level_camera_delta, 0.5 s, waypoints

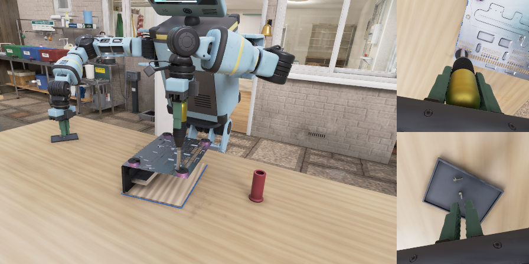R -605 447 1114, 0 100 0, 36 0 93, 9. L -39 216 659, 0 100 -1, 24 1 97, 36. Base. Camera 480, 2 35 94, 100 -5 0

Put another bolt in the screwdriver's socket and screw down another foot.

R500500500500500500501 L500459501500500500464 B500500500
